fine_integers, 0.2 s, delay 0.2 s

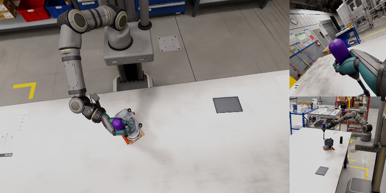R 609 46 274, -7 97 -22, 100 6 -6, 0, tips 13 44 100, 20 46 102, 4 38 101. Base. Camera 801 109 870, -46 0 -89, 9 100 -4
60871,4621,27366,-13441,-13612,-10056,0,1321,4426,10038,1979,4648,10206,400,3842,10079,0,0,0

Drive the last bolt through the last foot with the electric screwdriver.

60810,4632,26395,-13292,-13596,-10228,0,1835,7256,8076,1617,2970,9322,452,3301,9763,0,-3,0
